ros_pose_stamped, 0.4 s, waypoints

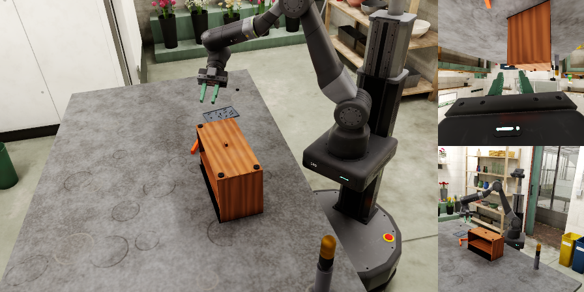R 382 -412 223, 77 42 -48, -52 85 -10, 32. Base. Camera 1167 478 867, -55 -60 -59, -69 72 -8
pose: {position: {x: 0.3822, y: -0.4116, z: 0.2227}, orientation: {x: -0.258, y: 0.820, z: 0.098, w: 0.501}}
gripper: {position: 0.0325}
base: {forward: 0.0000, left: 0.0000, turn_left: 0.000}

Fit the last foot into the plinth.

pose: {position: {x: 0.2520, y: -0.4889, z: 0.2069}, orientation: {x: -0.243, y: 0.898, z: 0.005, w: 0.365}}
